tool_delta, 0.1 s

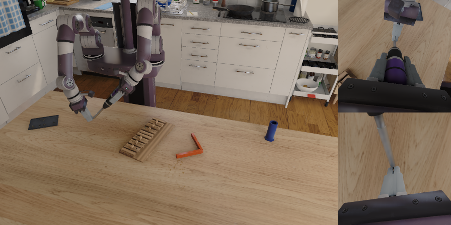R -409 792 1058, 32 95 3, 12 -1 -99, 2. L -276 680 1073, -70 71 -8, -11 0 99, 36. Base. Camera 876, 0 58 81, 100 0 0

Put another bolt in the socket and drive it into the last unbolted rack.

R500500498500500500499 L500500500500500500490 B500500500
